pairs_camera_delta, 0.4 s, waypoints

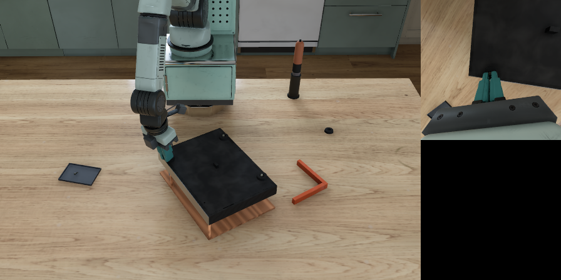R -131 45 1374, 15 65 74, 76 41 -51, 6. Camera 1033, -1 -77 -64

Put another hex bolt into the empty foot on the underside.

position x=+0 y=+1 z=+1 grip=-6
